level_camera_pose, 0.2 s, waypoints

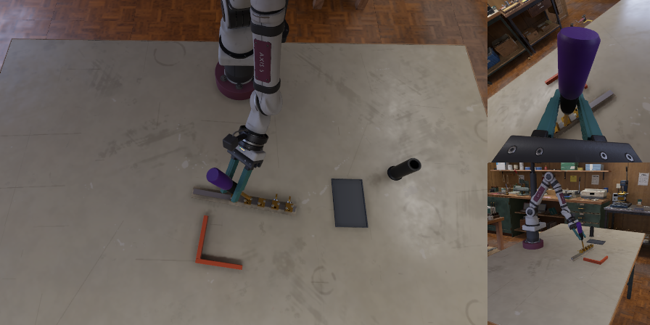R -27 638 122, -34 64 -69, -69 33 64, 29. Camera 781, 1 95 30, 100 -1 0
R493659280466564431431533564029

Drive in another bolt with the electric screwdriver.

R494657280464562430428530563000
